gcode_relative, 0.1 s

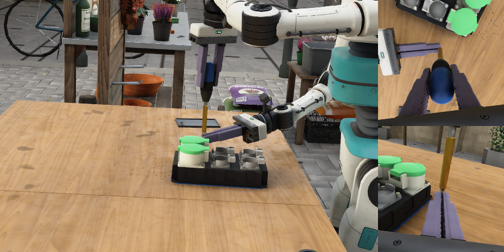R 473 29 824, 85 49 -19, 50 -87 0, 3. L 482 36 995, 7 -10 -99, 80 60 0, 36. Base. Camera 337 1789 1363, 10 -96 -27, -99 -12 6

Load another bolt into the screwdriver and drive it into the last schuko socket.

T1 G91 G1 X0.0 Y0.0 Z0.0 A0.0 B0.0 C0.0 S0.0
T2 G91 G1 X0.3 Y-0.3 Z-2.2 A0.1 B0.2 C3.6 S26.3
